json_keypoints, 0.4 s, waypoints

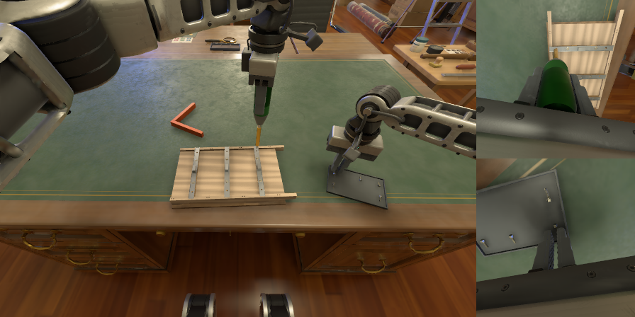R 456 -282 23, -1 0 -100, 35 94 0, 7. L 510 -54 198, 0 0 -100, -98 21 0, 37. Base. Head 0 50. Camera 117 0 466, 64 0 -77, 0 -100 0
{"right": {"points": [457.1, -282.0, 142.8, 451.4, -294.6, 22.8, 460.8, -269.2, 22.8]}, "left": {"points": [510.4, -53.6, 317.6, 482.3, -47.8, 197.6, 538.5, -59.7, 197.6]}, "base": [0.0, 0.0, 0.000], "head": [-0.002, 0.872]}

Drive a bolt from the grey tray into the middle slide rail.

{"right": {"points": [458.0, -280.9, 134.5, 452.1, -294.2, 14.6, 461.9, -267.4, 14.5]}, "left": {"points": [508.2, -52.9, 311.2, 498.3, -51.0, 191.2, 517.9, -55.1, 191.2]}, "head": [-0.001, 0.872]}
